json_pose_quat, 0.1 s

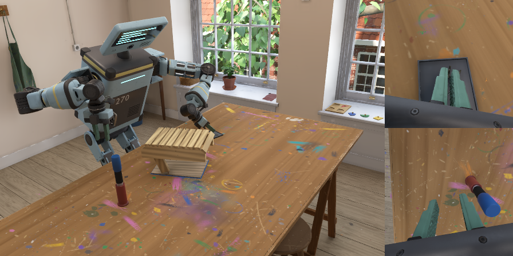R 424 -428 280, 0 0 -100, 91 41 0, 35. L 446 314 35, 37 58 -73, 85 -53 0, 6. Base. Camera 1550 -1178 868, -59 70 -40, 78 62 -6
{"right": {"position": [0.424, -0.428, 0.280], "rotation": [0.001, -0.543, -0.840, 0.000], "gripper": 0.035}, "left": {"position": [0.446, 0.314, 0.035], "rotation": [0.179, -0.813, -0.449, -0.324], "gripper": 0.006}, "base": [0.000, 0.000, 0.000]}

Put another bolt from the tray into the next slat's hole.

{"left": {"position": [0.448, 0.306, 0.059], "rotation": [0.161, -0.825, -0.459, -0.287], "gripper": 0.000}}
